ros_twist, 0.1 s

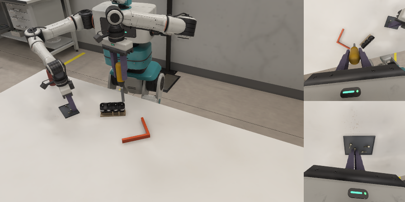R 449 -161 18, -10 9 -99, -71 -70 1, 4. L 470 148 278, 0 0 -100, -31 -95 0, 36. Base. Camera 1291 561 799, -77 -25 -59, -30 95 -2

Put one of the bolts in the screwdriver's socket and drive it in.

right_twist: {linear: {x: 0.000, y: 0.000, z: 0.000}, angular: {x: 0.00, y: 0.00, z: 0.00}}
right_gripper: {position: 0.000}
left_twist: {linear: {x: 0.000, y: 0.000, z: 0.000}, angular: {x: 0.00, y: 0.00, z: 0.00}}
left_gripper: {position: 0.000}
cmd_vel: {linear: {x: 0.000, y: 0.000}, angular: {z: 0.00}}
